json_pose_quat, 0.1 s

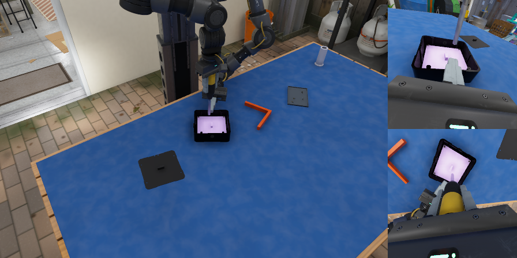R 491 -48 221, 0 0 -100, 34 -94 0, 36. L 441 -21 59, 83 -52 -21, -53 -85 1, 0. Base. Camera 1324 -397 873, -68 23 -70, 33 94 -2
{"right": {"position": [0.491, -0.048, 0.221], "rotation": [0.002, 0.985, 0.171, -0.003], "gripper": 0.036}, "left": {"position": [0.441, -0.021, 0.059], "rotation": [0.175, 0.747, -0.212, 0.605], "gripper": 0.000}, "base": [0.000, 0.000, 0.000]}

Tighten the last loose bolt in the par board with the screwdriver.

{"right": {"position": [0.538, -0.028, 0.226], "rotation": [0.000, 0.984, 0.176, 0.003], "gripper": 0.000}, "left": {"position": [0.440, -0.019, 0.050], "rotation": [0.171, 0.753, -0.217, 0.597]}}
